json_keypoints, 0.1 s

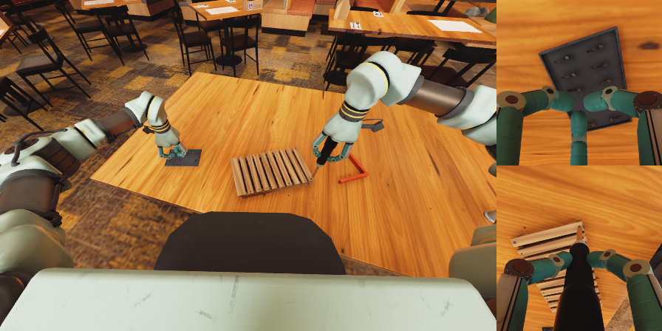R 446 -241 190, 0 2 -100, -86 50 1, 23, tips 0 -18 146, 16 9 146, -19 12 146. L 551 321 43, 0 0 -100, 97 22 0, 12, tips 0 14 132, 12 -7 132, -12 -7 133. Base. Camera 100 2 598, 58 1 -81, 2 -100 0
{"right": {"points": [446.1, -243.6, 310.1, 464.6, -252.1, 190.0, 427.8, -230.6, 190.3], "thumb": [0.0, -17.6, 146.4], "index": [15.5, 9.3, 146.2], "middle": [-19.0, 11.6, 146.4]}, "left": {"points": [551.1, 320.3, 162.7, 566.6, 324.1, 42.7, 535.7, 317.0, 42.7], "thumb": [0.0, 14.1, 132.4], "index": [12.0, -6.5, 132.2], "middle": [-11.7, -7.2, 132.5]}, "base": [0.0, 0.0, 0.000]}

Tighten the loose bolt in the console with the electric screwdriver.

{"right": {"points": [445.2, -242.8, 301.8, 457.4, -247.4, 181.7, 433.4, -233.5, 182.0], "thumb": [0.0, 4.4, 134.5], "index": [-7.6, -4.6, 130.2], "middle": [7.1, -6.3, 128.4]}, "left": {"points": [550.9, 320.3, 162.9, 566.4, 324.1, 42.9, 535.5, 317.0, 42.9], "thumb": [0.0, 13.7, 132.2], "index": [11.7, -6.9, 132.3], "middle": [-11.5, -7.2, 132.2]}, "base": [0.0, 0.2, 0.000]}
